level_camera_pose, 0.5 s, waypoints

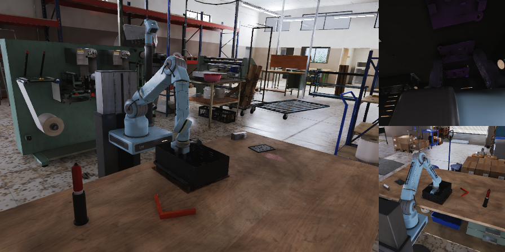R -8 519 1146, 5 99 9, -66 -4 75, 51. Base. Camera 559, 1 28 96, 100 -4 0
R498630537505599509434496575051 B500500500

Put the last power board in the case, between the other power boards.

R498630537505599509434496575066
